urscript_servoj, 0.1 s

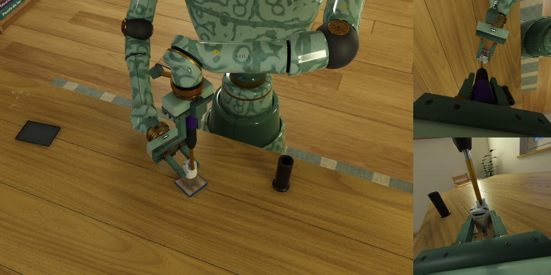R joints 17 18 -41 71 -58 35 -124, 471 -17 64, 49 86 -14, 87 -50 0, 35. L joints 88 9 -90 81 117 -105 -12, 481 -2 246, 1 -1 -100, -90 44 -1, 35. Torso joints 385. Base. Camera 1075 285 989, -60 -25 -76, -37 93 -1
servoj([0.3052, 0.3204, -0.7142, 1.2409, -1.0054, 0.6179, -2.1671]) # right
rq_move(173) # right
servoj([1.5392, 0.1635, -1.5743, 1.4077, 2.0372, -1.8324, -0.2009]) # left
rq_move(175) # left
set_torso([0.385])
set_base([0.000, 0.000, 0.0000])

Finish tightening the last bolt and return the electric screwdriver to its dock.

servoj([0.3058, 0.3201, -0.7114, 1.2402, -1.0041, 0.6166, -2.1673]) # right
rq_move(179) # right
servoj([1.5378, 0.1602, -1.5717, 1.3997, 2.0443, -1.8326, -0.2072]) # left
rq_move(198) # left
